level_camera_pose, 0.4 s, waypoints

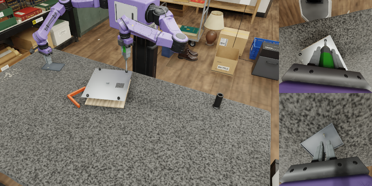R -668 873 1369, 2 100 3, -85 0 53, 12. L -78 710 1214, 1 100 1, 68 0 -73, 33. Base. Camera 919, 1 65 76, 100 -1 0
R333718592502600503415500553012 L481677553501600501568500427033 B500500500

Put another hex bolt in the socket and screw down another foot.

L481678554501600501568500427023
